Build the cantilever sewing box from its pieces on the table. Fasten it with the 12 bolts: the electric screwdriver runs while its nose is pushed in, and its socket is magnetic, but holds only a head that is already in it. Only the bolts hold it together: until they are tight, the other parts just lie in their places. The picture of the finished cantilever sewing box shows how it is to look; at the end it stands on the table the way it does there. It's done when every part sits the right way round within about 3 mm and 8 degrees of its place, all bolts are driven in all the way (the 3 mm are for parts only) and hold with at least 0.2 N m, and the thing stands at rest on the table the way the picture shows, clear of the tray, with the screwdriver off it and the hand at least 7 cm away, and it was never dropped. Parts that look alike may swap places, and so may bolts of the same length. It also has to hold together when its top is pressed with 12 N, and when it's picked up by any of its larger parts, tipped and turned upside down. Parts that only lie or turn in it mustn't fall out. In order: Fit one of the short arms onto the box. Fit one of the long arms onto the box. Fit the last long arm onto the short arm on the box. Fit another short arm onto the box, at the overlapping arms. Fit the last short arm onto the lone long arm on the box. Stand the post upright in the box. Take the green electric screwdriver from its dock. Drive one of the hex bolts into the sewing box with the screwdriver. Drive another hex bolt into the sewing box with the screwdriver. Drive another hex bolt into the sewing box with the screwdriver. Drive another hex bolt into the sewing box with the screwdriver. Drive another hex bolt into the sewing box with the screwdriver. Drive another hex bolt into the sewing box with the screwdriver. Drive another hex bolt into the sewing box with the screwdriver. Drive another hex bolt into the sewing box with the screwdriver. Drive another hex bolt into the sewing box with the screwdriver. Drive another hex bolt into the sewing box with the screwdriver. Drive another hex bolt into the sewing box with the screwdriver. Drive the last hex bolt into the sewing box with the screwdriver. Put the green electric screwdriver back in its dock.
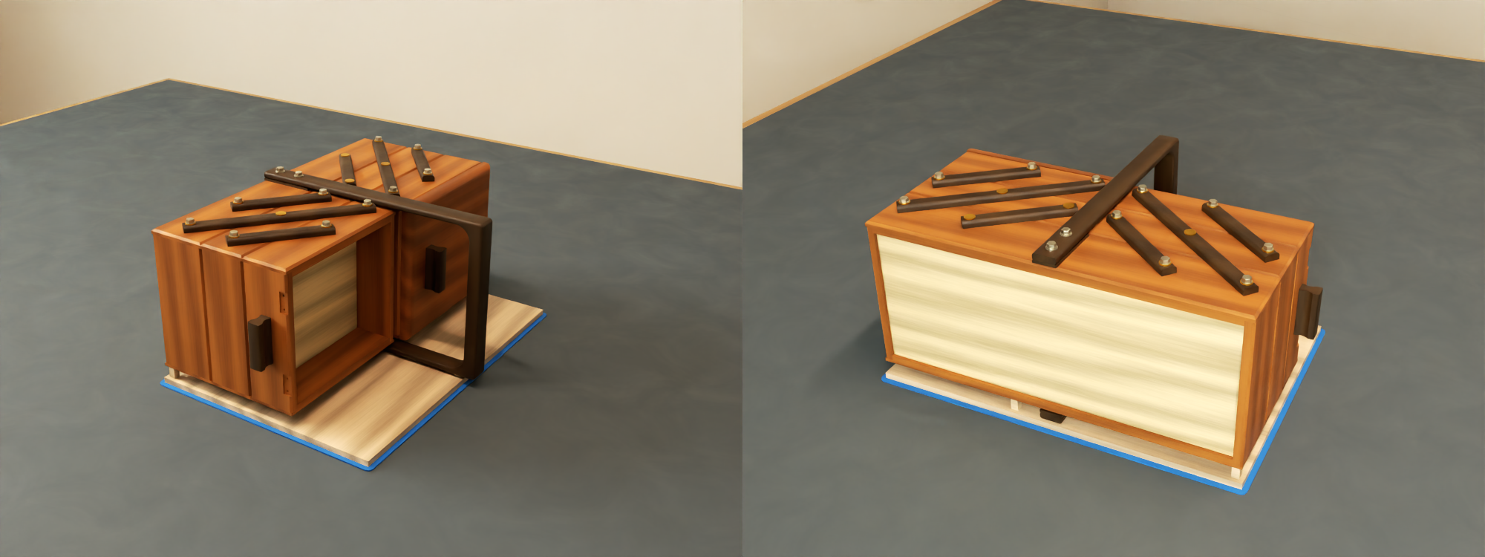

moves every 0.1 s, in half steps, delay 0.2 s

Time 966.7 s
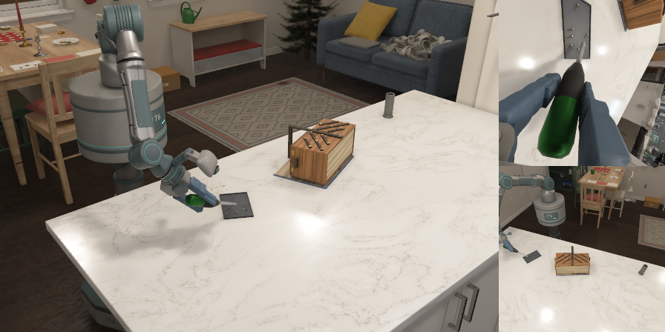C528 R469704577567572519574439471036e409580617

R461518519539550511500
R461516523537548510500
R463512530537548510500
R465512534539548511500
R468508536540548510500
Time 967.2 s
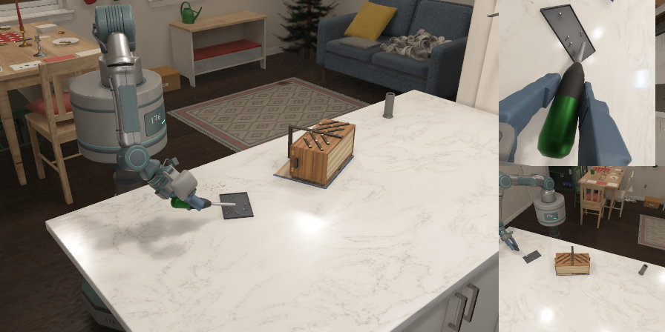C528 R460710581568572514555463425036e404579616

R470506538540546510500
R476502537536540509500
R481502533528534508500
R491508523521524505500
R504518515512514504500
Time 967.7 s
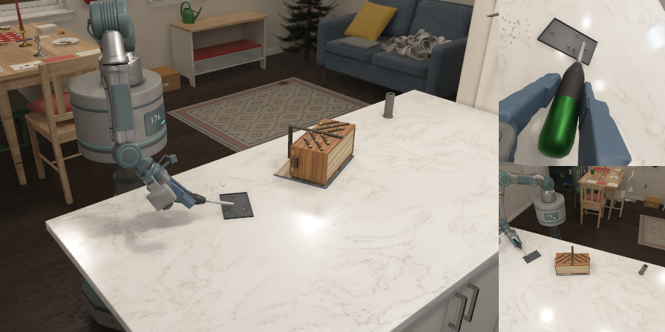C528 R453712589567574511523494403036e401576617

R510516507506504502500
R506508505
R500496503500500500500
hold
hold
